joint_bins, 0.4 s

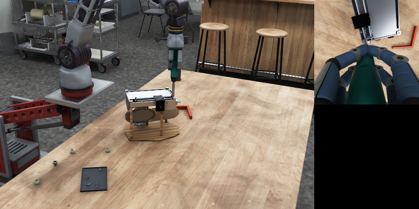R joints 5 21 91 0 68 -120, 841 -48 328, 0 0 -100, -42 91 0, 0, tips 20 -4 144, 18 7 145, -18 4 145, -18 -8 145. Torso joints 380. Base. Camera 1390 -1491 825, -36 84 -40, 91 41 2

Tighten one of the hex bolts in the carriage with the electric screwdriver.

128 128 129 128 127 128 0 128 128 128 128 128 128 128 128 128 128 128 128 128 128 128 128
